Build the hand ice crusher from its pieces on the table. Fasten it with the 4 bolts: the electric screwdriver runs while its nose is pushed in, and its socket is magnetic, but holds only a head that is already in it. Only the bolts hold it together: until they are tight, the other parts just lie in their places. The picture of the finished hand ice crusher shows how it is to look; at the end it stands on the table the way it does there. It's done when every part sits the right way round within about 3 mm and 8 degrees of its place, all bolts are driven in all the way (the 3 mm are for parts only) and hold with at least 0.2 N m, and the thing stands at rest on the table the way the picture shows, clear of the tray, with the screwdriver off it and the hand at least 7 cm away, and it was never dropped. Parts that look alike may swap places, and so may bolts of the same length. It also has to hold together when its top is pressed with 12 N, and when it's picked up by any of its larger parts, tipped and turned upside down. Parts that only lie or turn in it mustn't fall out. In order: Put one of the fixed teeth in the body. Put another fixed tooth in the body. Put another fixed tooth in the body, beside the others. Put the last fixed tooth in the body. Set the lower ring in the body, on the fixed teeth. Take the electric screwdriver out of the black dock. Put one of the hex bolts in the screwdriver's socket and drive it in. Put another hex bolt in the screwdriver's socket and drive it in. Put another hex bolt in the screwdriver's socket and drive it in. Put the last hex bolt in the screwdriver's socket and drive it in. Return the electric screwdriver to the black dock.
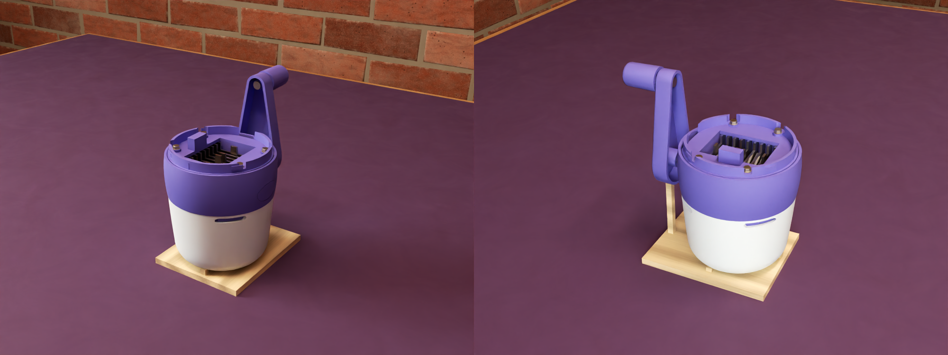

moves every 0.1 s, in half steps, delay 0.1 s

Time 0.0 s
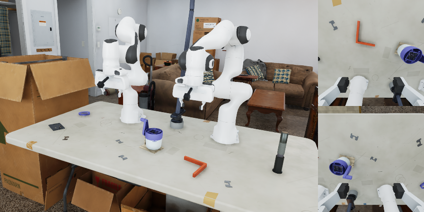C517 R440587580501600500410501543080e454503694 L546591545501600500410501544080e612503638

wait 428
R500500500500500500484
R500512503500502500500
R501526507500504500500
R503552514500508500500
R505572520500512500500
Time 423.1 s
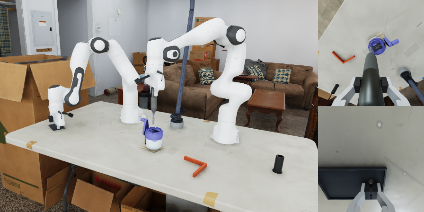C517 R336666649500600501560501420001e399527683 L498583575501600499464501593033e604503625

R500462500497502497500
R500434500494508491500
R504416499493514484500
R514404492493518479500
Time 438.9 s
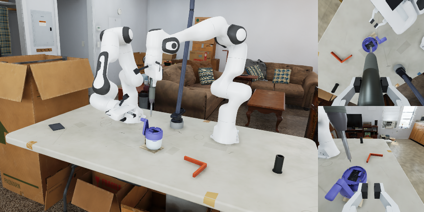C517 R473616581589522461460500409001e436510674 L500574587498600500468500595033e610503633

R547494568507488516500 L551534543
R547500563507488516500 L510540535
R545510546504490513500 L480544525
R545518523503494509500 L474546511
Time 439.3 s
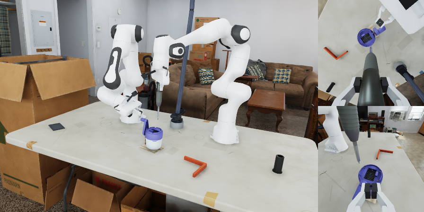C517 R483616594589533469467500406001e452505682 L504582594500600500468500595033e614503636

R537524506 L480540503500500500500
R531524497 L492532500
R517518495 L497520500
R509508497500498500500
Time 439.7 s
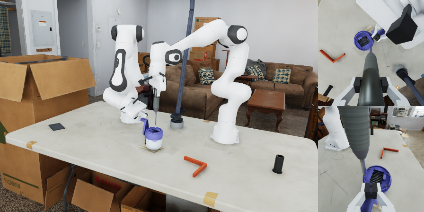C517 R490621594589534470468500405001e449506679 L502589595500600500468500595033e610503633

hold
L500498500
hold
hold
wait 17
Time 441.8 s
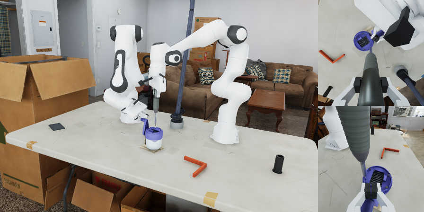C517 R490621594589535470468500405001e449506678 L502590595500600500468500595033e610503633

hold
hold
hold
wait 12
L500502500
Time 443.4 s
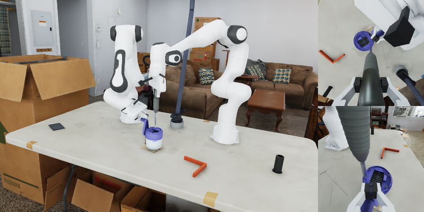C517 R490621594589535470468500405001e449506678 L502590595500600500468500595033e610503633

L501510499500500503500
L503514500
L503512500
L500506500
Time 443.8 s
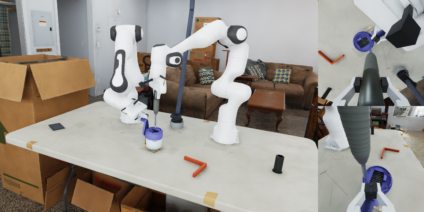C517 R490621594589535470468500405001e449506678 L502592595498600500468500595033e610503633

hold
L500500500
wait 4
L501498499
L500498497501500499500
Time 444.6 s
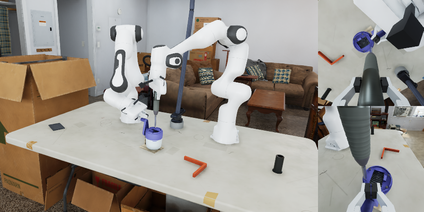C517 R490621594589535470468500405001e449506678 L502593595498600500468500595033e610503633

hold
hold
hold
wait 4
L499498504497500500500
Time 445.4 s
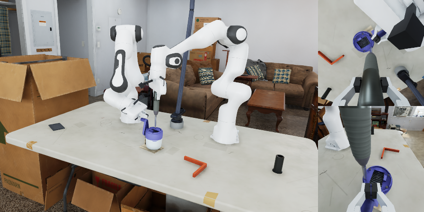C517 R490621594589535470468500405001e449506678 L502593594499600500468500595033e609503632

hold
hold
hold
hold
hold
